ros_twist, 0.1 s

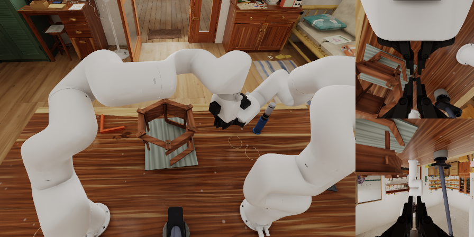R 354 -218 237, -48 82 -31, -87 -50 0, 8. L 335 -181 275, 0 0 -100, -87 -50 0, 6. Camera -83 -3 804, 64 -2 -77, -4 -100 0

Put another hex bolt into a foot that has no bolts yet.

right_twist: {linear: {x: 0.051, y: -0.123, z: -0.006}, angular: {x: -0.18, y: -0.04, z: -0.09}}
right_gripper: {position: 0.009}
left_twist: {linear: {x: 0.009, y: 0.152, z: 0.058}, angular: {x: 0.00, y: 0.00, z: -0.09}}
left_gripper: {position: 0.000}
